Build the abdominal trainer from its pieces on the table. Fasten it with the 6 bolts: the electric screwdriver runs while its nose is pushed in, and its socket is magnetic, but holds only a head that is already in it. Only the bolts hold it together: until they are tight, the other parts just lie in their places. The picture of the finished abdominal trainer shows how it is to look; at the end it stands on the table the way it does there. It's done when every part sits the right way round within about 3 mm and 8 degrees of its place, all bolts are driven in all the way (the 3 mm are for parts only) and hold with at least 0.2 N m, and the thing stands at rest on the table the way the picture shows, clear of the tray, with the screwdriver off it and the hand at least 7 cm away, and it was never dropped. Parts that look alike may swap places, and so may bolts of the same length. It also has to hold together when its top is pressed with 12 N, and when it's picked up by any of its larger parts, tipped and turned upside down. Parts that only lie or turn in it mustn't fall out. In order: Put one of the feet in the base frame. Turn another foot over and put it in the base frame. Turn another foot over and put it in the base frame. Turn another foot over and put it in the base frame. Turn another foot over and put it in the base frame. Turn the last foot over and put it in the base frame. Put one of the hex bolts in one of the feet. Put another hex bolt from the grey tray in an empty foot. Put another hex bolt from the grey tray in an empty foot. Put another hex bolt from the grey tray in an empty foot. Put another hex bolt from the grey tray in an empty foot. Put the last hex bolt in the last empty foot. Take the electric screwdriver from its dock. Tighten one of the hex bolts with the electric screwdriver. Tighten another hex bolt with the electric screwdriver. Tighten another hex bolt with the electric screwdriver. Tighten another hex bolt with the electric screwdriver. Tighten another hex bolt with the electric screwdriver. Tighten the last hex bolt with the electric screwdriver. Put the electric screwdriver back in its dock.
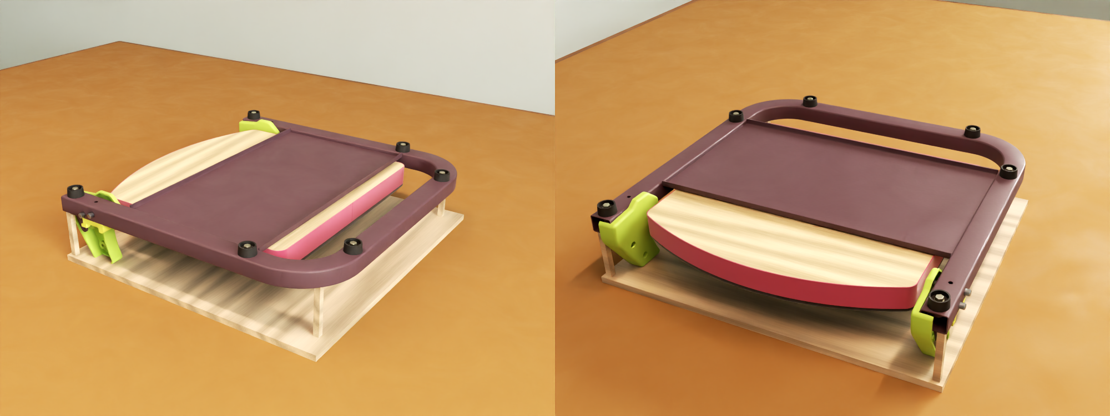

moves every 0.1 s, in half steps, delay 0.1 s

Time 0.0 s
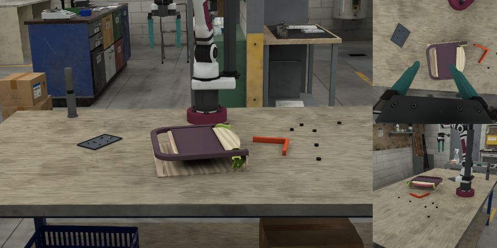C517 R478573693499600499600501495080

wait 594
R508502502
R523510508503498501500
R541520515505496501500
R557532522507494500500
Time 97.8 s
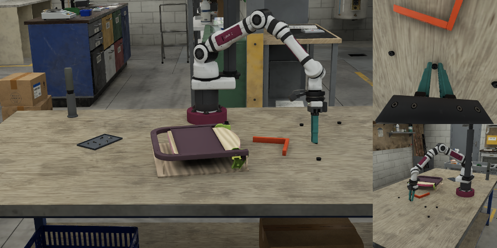C517 R610660686498597477503523597015

R499500498488478528500
R499500498488478528500
R498500501488478528500
R499498498487480529500
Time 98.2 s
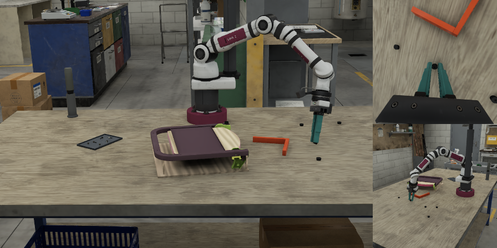C517 R609660685482593468482529594015

R499498498487480529500
R501496497488478528500
R501496497488478528500
R499498498488478528500
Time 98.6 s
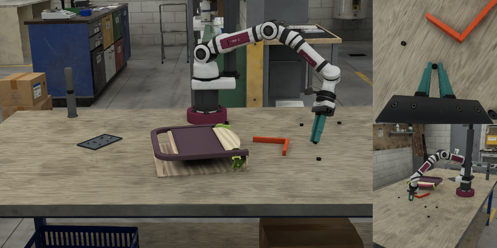C517 R609659685470585457461531587015

R499498498488478528500
R501498497487478529500
R502498499487478529500
R502498499488478528500
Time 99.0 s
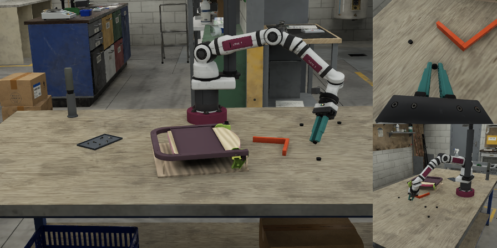C517 R609659684461574444442528577015

R502498499489478529500
R503496498488478528500
R504498500488478528500
R503498498488478528500
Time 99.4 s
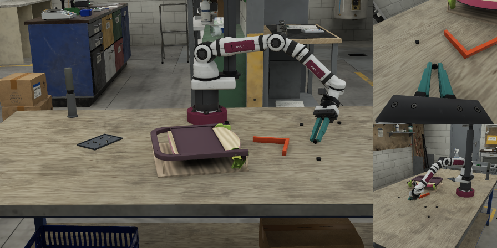C517 R609658684458560432426520564015

R503498498488478528500
R504500500489480525500
R503500501490484522500
R502500499492486518500
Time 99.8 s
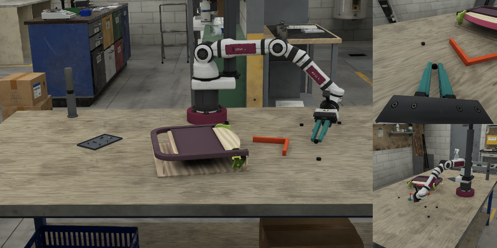C517 R610658684458547422415509551015

R503500498493488516500
R503506498495490512500
R502510499497494506500
R500508500498496504500
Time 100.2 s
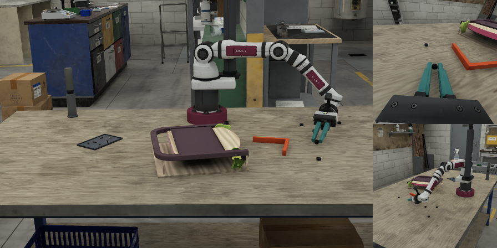C517 R610658683460539417410502544015

hold
hold
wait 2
R500502500
hold
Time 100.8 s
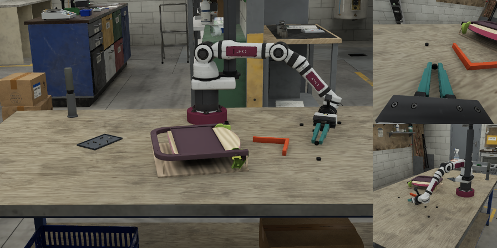C517 R610659683461538416410501543015

R498504501
R498504501
R498504501
R500504500
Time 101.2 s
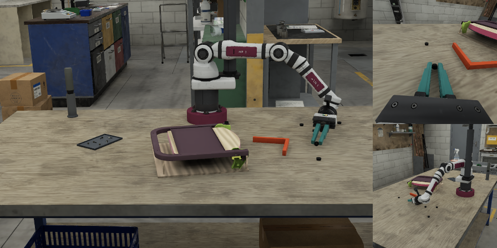C517 R610660683461538416410501543015

R500504500
R500506500
R500500500
hold
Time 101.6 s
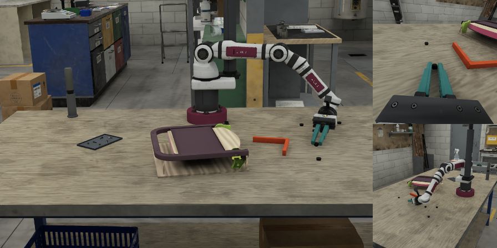C517 R610660683460538416410501543015

hold
hold
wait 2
R500500500500500500515
R500500500500500500506
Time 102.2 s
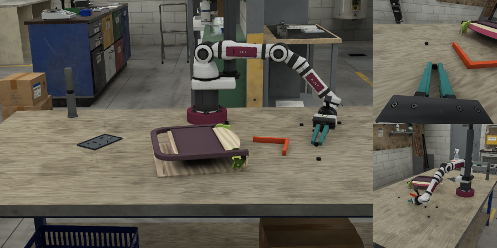C517 R610660683461538416410501543015

hold
hold
hold
hold
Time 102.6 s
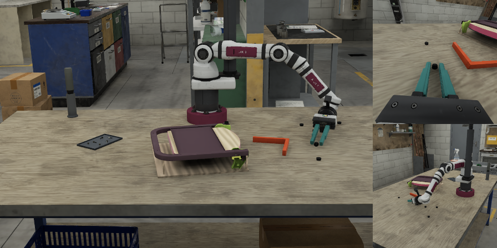C517 R610660683461538416410501543021

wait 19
R500500500502500499509
R500492500
R498482501
R500476500503500498500
R501476497510500497500
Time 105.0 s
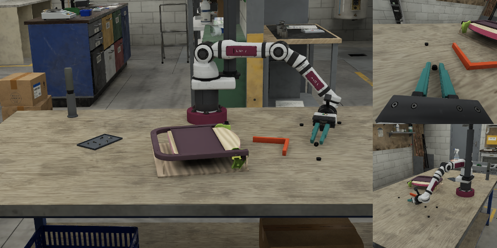C517 R610658683461539417410502543021

R501478497517500493500
R498484497523502489500
R498492497529502486500
R498498497533500485500
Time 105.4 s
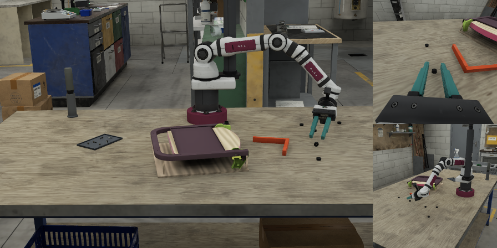C517 R610654683463550421410502543030

R498500497535500484500
R499500498537500483500
R499500498537500483500
R501500497534502483500
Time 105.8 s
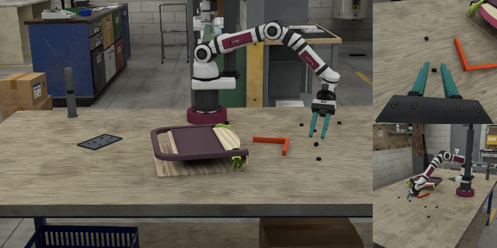C517 R610654683470571436410501544030

R499500498534502483500
R500500500535500484500
R500500500537500483500
R503502501536500482500
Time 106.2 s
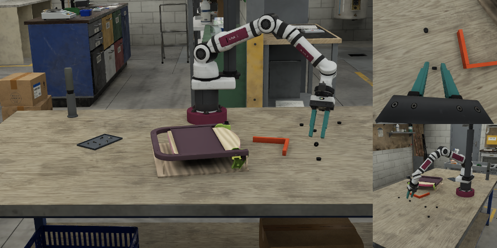C517 R610655683479587456410501545030

R501502502534500483500
R498502501535500484500
R500500500537500483500
R500502500536500482500
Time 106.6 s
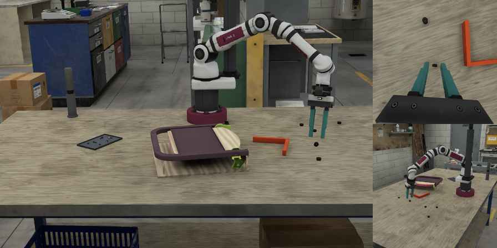C517 R610655684491597479411501545030

R500502500534500483500
R500502500534500483500
R500504500534500483500
R500504500534500483500
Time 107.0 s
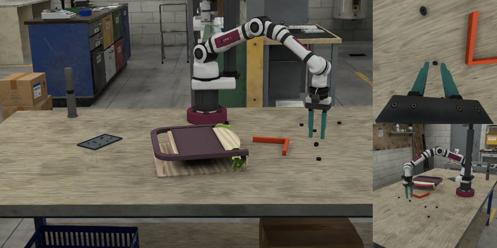C517 R611655685503600504411501545030

R500504500532500484500
R500504500529500486500
R500506500523500489500
R500508500520500491500
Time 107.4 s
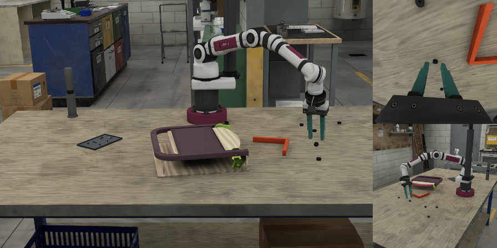C517 R611655685514595526411501545030

R500512500516500491500
R500516500510500494500
R500514500505500497500
hold
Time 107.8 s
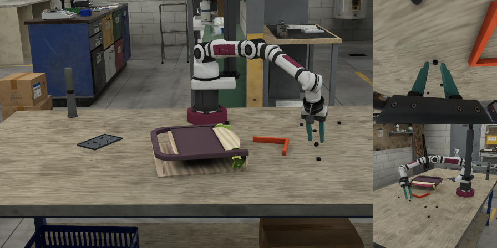C517 R611657685520591537411501545030

hold
hold
hold
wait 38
R502504499
